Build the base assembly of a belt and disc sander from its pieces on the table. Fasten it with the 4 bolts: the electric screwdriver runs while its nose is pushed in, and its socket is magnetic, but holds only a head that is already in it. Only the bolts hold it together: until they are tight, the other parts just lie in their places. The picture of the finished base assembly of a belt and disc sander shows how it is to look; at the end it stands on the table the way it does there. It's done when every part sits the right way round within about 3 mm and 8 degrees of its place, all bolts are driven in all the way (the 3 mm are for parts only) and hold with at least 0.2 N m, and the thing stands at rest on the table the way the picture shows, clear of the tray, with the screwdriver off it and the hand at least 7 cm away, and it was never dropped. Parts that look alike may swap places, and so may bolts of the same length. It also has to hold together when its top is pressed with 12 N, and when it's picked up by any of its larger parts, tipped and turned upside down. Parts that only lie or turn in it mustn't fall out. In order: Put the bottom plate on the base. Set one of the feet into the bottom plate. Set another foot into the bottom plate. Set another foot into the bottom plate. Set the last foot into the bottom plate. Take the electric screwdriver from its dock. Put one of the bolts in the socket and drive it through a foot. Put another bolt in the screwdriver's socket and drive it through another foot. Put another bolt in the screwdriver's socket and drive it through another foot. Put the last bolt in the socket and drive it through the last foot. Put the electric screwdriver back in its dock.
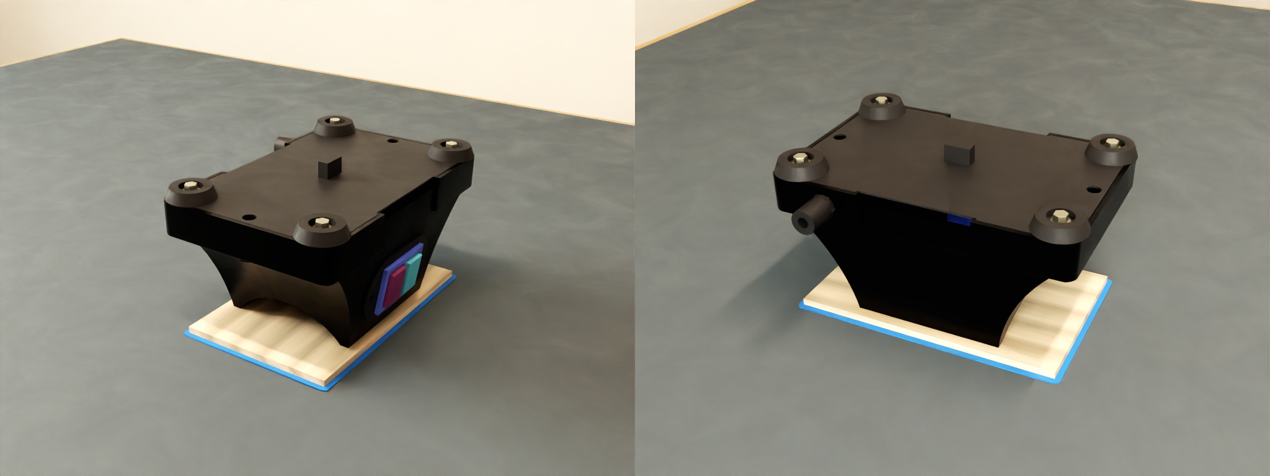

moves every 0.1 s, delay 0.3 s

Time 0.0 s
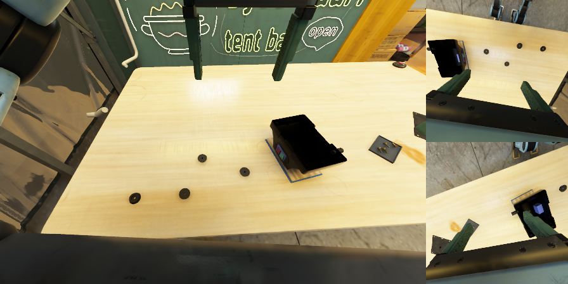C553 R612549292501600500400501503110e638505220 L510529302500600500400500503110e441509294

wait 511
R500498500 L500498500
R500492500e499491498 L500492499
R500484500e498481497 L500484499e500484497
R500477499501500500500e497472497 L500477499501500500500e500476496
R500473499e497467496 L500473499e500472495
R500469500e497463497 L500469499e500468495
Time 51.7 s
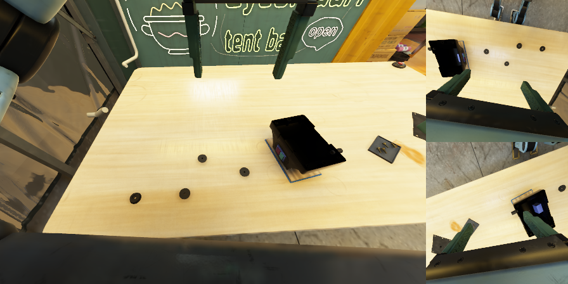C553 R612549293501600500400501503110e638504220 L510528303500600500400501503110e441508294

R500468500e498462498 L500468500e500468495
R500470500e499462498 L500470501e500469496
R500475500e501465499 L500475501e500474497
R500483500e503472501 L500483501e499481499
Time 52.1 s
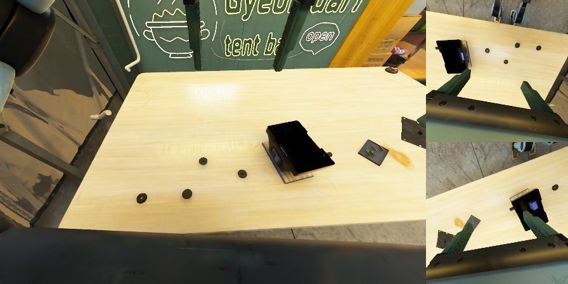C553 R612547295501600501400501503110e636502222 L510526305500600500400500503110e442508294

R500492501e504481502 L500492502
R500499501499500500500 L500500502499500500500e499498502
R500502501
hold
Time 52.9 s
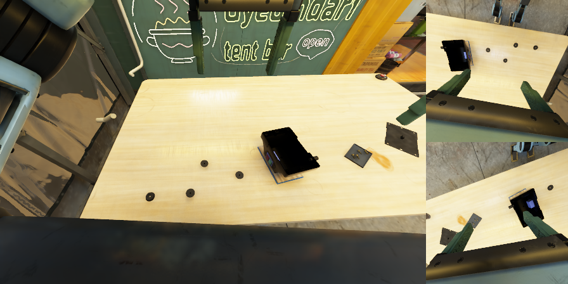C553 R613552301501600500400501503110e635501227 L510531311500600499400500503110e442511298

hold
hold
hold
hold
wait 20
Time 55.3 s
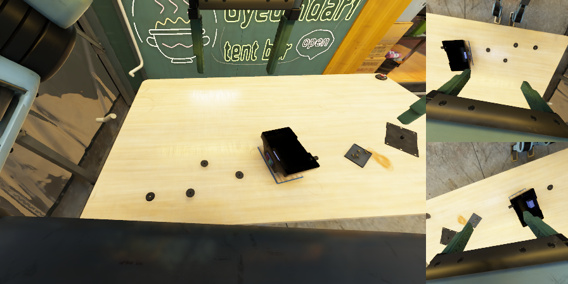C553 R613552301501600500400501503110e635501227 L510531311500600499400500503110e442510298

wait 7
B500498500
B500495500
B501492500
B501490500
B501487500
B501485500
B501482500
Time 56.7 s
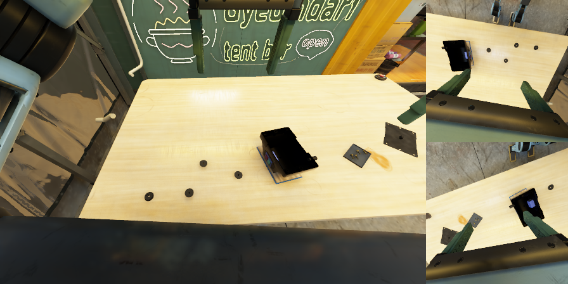C553 R613551301501600500400501503110e635501227 L510531311501600500400501503110e442510298

B502480500
B502477500
B502475500
B502473500
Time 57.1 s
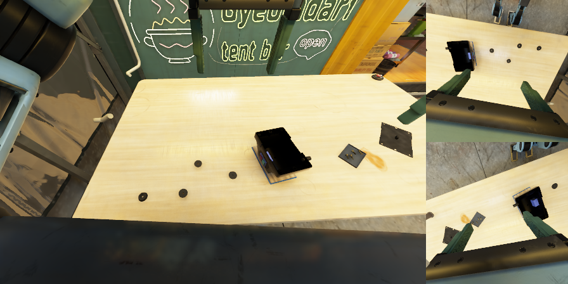C553 R613551301501600500400501503110e635501227 L510531311501600499400501503110e442510298

B502471500
B503469500
B503467500
B503466500
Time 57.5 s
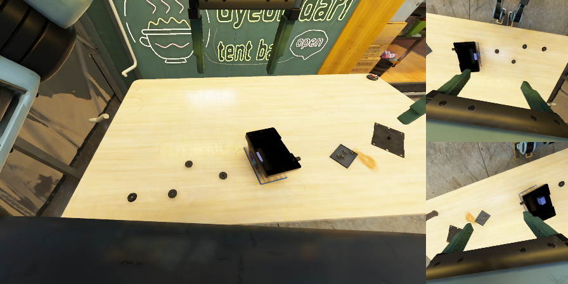C553 R613552301501600500400501503110e635501227 L510531311501600499400501503110e442510298

B503465500
B503464500
B503462500
B503461500
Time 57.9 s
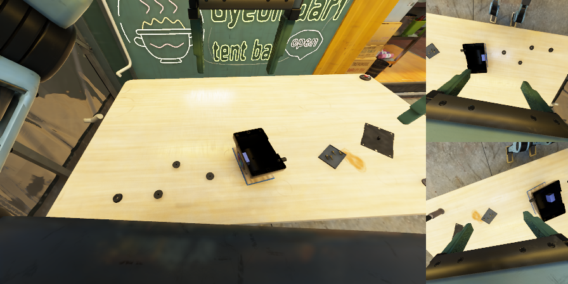C553 R613552301501600500400501503110e635501227 L510531311501600499400501503110e442510298

B503460499
B503460499
B503460500
B503460500
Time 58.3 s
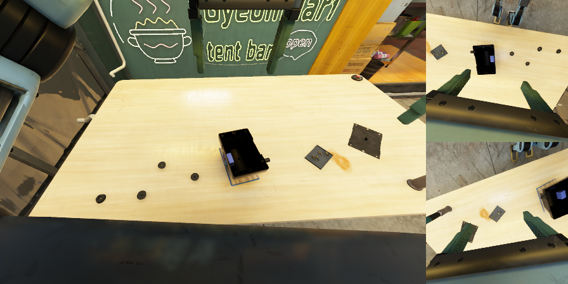C553 R613552301501600500400501503110e635501227 L510531311501600499400501503110e442510298

B503460500
B503460500
B503460500
B503461500
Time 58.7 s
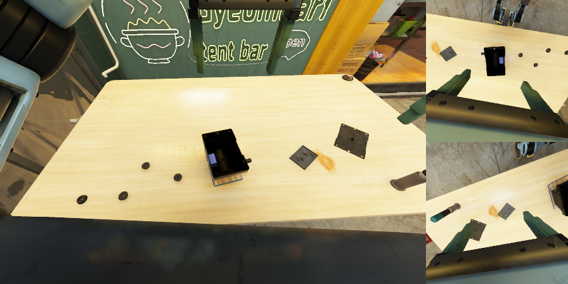C553 R613552301501600500400501503110e637501227 L510531311501600499400501503110e444510298

B503462500
B503463500
B503464500
B503465500
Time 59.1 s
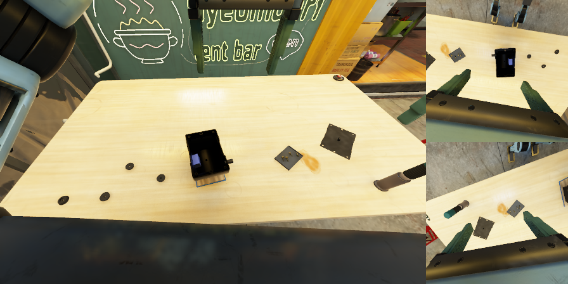C553 R612552301501600500400501503110e635501227 L510531311500600499400500503110e442510298

B503467500
B503468500
B502470500
B502472500
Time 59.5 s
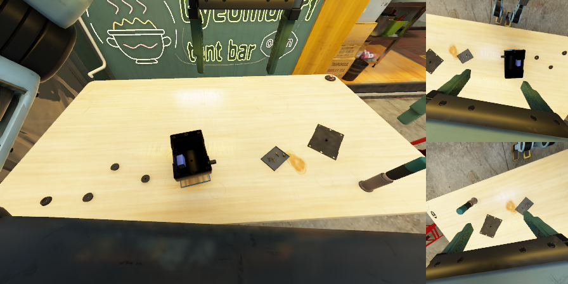C553 R612552301501600500400501503110e635501227 L510531311500600499400500503110e442510298

B502474500
B502477500
B502479500
B501481500
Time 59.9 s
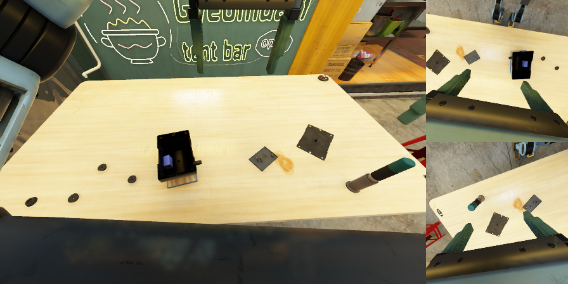C553 R612552301501600500400501503110e636501227 L510531311500600500400500503110e443510298

B501483500
B501486500
B501489500
B501492500
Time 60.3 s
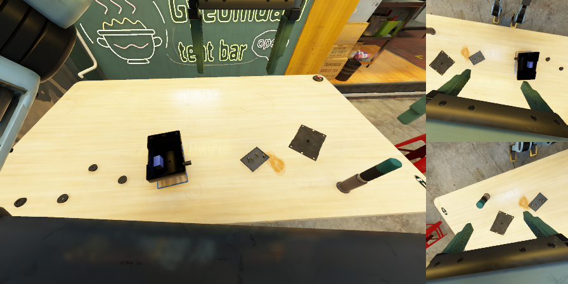C553 R612552301501600500400501503110e635501227 L510531311500600499400500503110e442510298

B501494500
hold
hold
hold
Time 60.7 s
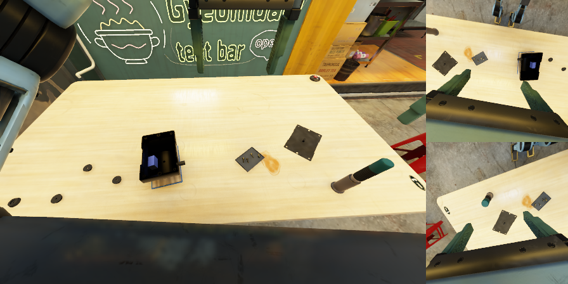C553 R612552301501600500400501503110e635501227 L510531311500600499400500503110e442510298

hold
hold
hold
hold
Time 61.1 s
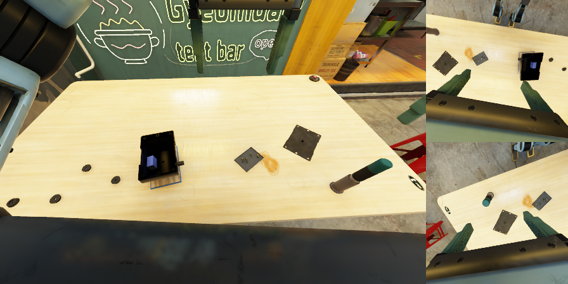C553 R613552301501600500400501503110e635501227 L510531311500600499400500503110e442510298

hold
hold
hold
hold
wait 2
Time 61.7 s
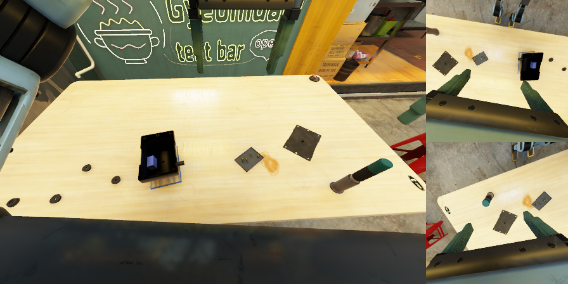C553 R613552301501600500400501503110e635501227 L510531311500600499400500503110e442510298

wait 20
R502500500
R504500500501500501500
R506500500502501502500
R509499500502501503500e503504494
R511499500502501503500
R513500500503502503500e504507491
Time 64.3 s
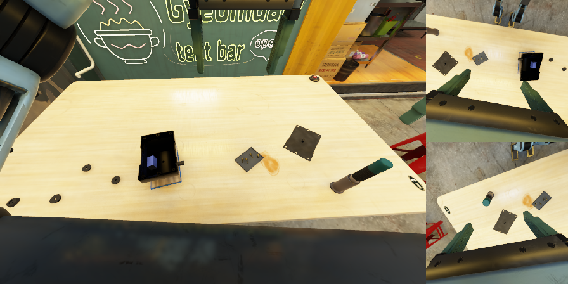C553 R614552301500600501400500503110e635501227 L510531311500600499400501503110e442510298

R515502500504502504500
R517501501505501505500e507511489
R519502501505501505500
R519504501505501506500e506514489
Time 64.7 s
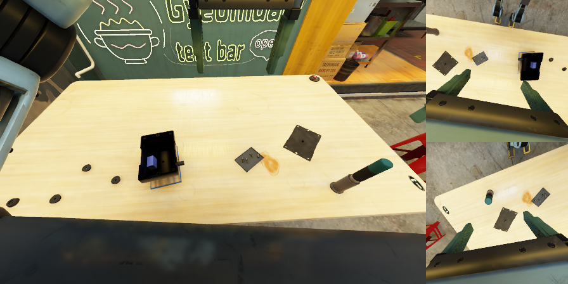C553 R619551301495600505400495506110e637504223 L510531311501600499400501503110e442510298

R519507501505501506500
R519507502506501506500e507519490
R519509503507500507500e507520491
R518512504507499507500
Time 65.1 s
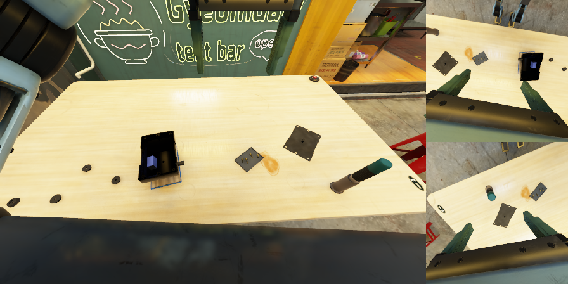C553 R628553301485598514401484506110e641512218 L510531311500600499400500503110e442510298

R517514506507499507500
R515515508507498507500
R512517510507497507500e505525502
R509518513508497507500e504527505
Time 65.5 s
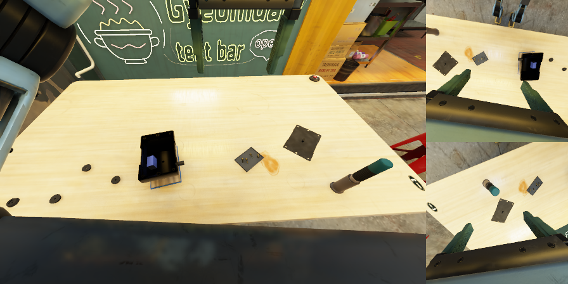C553 R636558303475594524404473503110e644523215 L510531311501600499400501503110e442510298

R506519517508496507500
R502520520508494506500
R498518523508493505500e501525516
R494519526508493504500e499523520
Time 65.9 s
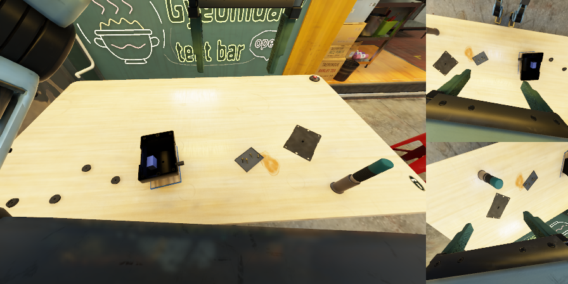C553 R640565308463587532407463495110e646533217 L510530311500600499400500503110e442510298

R490516530508492503500e498519523 Le500500500
R486516532508491502500
R482508537510489501500e495515531
R480501538510489499500e493506531
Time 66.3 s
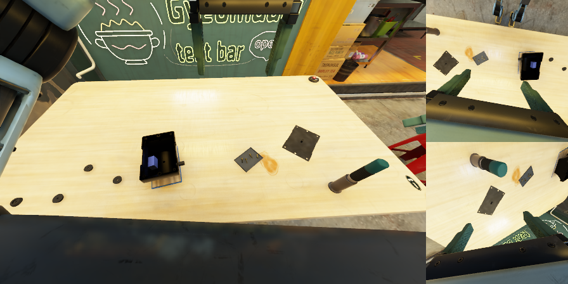C553 R638575319455581537411459482110e646545224 L510532312501600500400501503110e442511299

R478504536508489498500e492504531
R477500536509489497500e490501532
R477496536509489495500e489497532
R476492535509489494500e488491531
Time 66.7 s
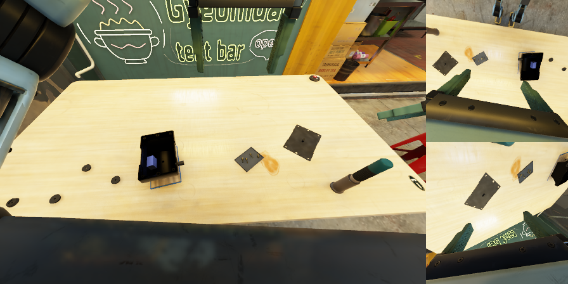C553 R631576333448576539415461463110e643548236 L510530311500600500400500503110e442510298

R476492532507489493500e487490532
R477487529506489491500e486485530
R478492524503489490500e485483529
R479496519500489489500e484481527
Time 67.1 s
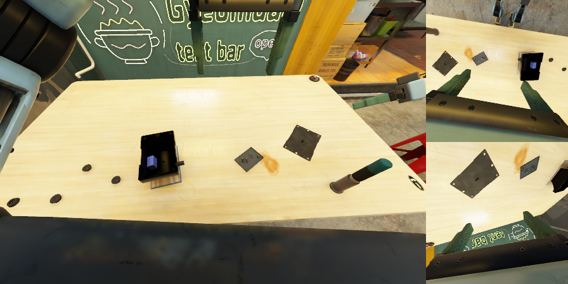C553 R619574350447575539422475443110e637546253 L510531311500600500400500503110e442510298

R483502512496490489500e483482525
R487505507494492488500
R491507503492493487500e483483520
R494507501491494487500
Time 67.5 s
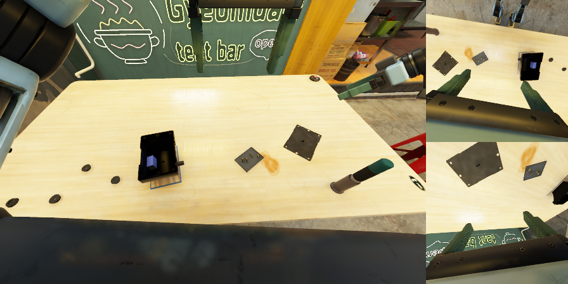C553 R611572357452582533429486431110e632540262 L510530311500600499400500503110e442510298

R497502500492495488500e483482516
R500499499493495488500
R503496499494496488500e484482512
R504496498494497488500
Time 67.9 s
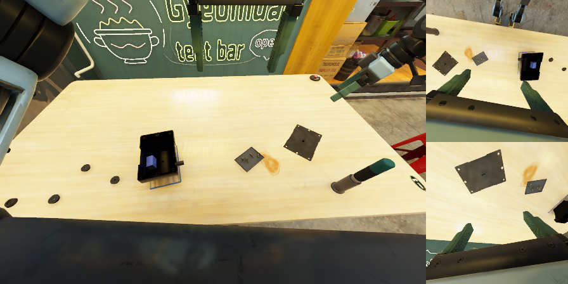C553 R608574358468593516434490425110e623531273 L510530311500600499400500503110e442510297

R504492499495498489500e486483509
R505494498495499490500
R506489499496499491500
R506491498497499492500e490489505
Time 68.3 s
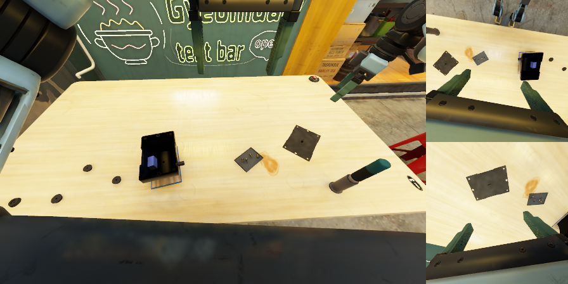C553 R609574359482598508437494423110e618527277 L510532312501600500400501503110e442510298

R505491499498499493500 Le501502500
R505491500498500494500e492489503
R504500497497500495500
R502488501500500497500
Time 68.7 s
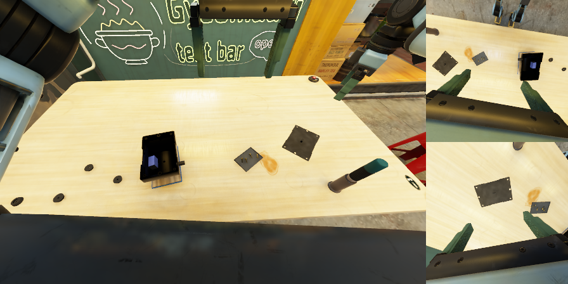C553 R611572359494600503437499422110e613525281 L510533313500600500400500503110e442513299

R502502498
hold
hold
hold
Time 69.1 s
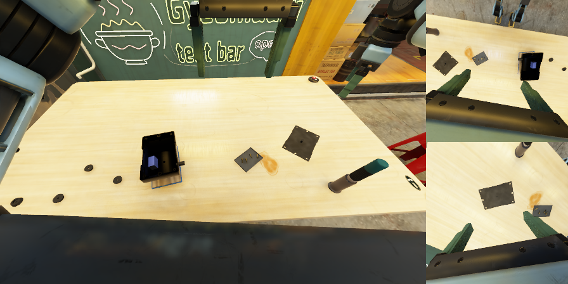C553 R613569358500600500437500422110e611521282 L510533312500600499400501503110e442512299

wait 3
R500500500
hold
R500502500500500500460 L497501500
R499511500500500500460 L489503499e486497499
R499523499500500500460 L478507498e472492497
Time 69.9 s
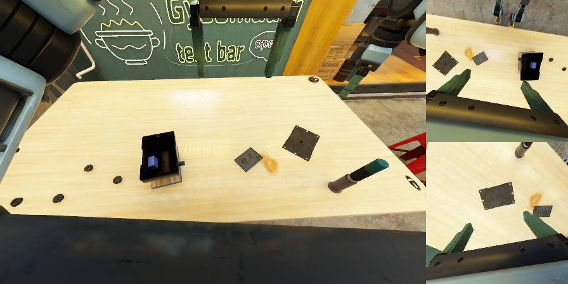C553 R613569358500600500437500422110e610521282 L510533312500600499400500503110e442512299

R500535499500500500460 L466510497e457489494
R500542500500500500460 L456512496e447485489
R500550499 L450516497e443486484
R500553499 L448517498e445491481
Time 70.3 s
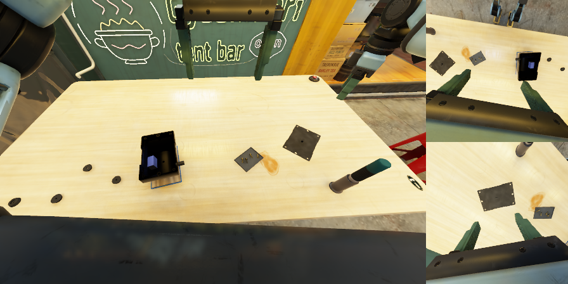C553 R612574357500600500437500422069e612522281 L503534311500600500400500503110e435510298

R500552500 L449515496
R500551500 L450514495e452510484
R500549501 L450515496
R500546501e494521505 L451515496
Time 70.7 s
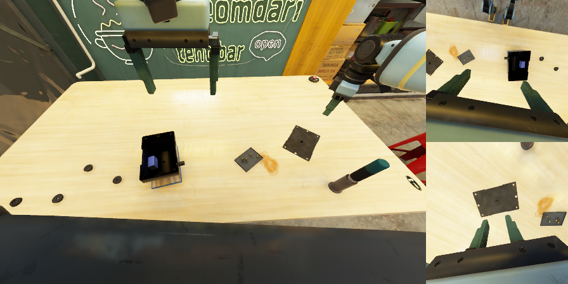C553 R613596358500600499437500422036e614531282 L482541310501600500400501503110e412505292

R500540500 L450516497
R501533500 L450515497
R501529500 L454513496e465515475
R500526500 L460512497
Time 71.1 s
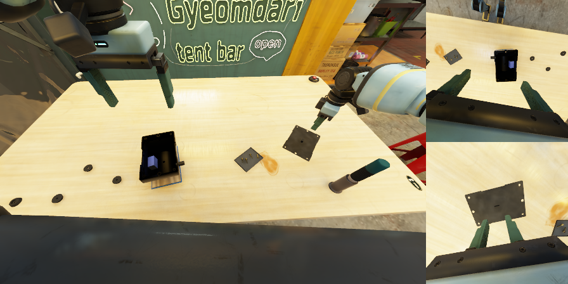C553 R613619358500600499437500422036e612543284 L458548308501600500400501503110e387513282

R500521501 L468509498
R500516500 L476507498
R500507501 L486503499
R500502500 L493502500
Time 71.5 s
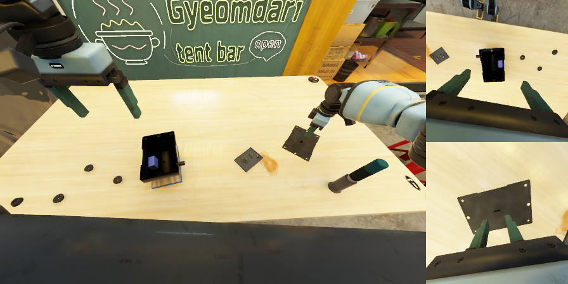C553 R613630358500600500437500422036e609549286 L442554307501600500400501503110e376519274

L497501500
hold
hold
hold
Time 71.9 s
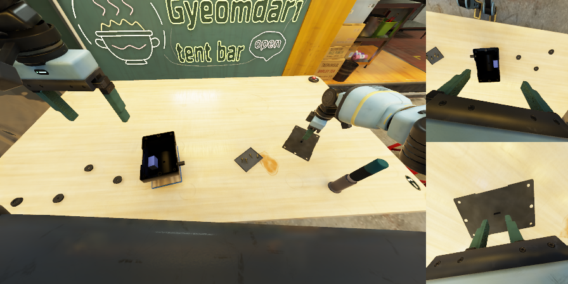C553 R613633358500600500438500422036e608552286 L436556307500600500400500503110e372522270

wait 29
R500505500
R500513500501499499500
R499519499
R500519499
R500515499
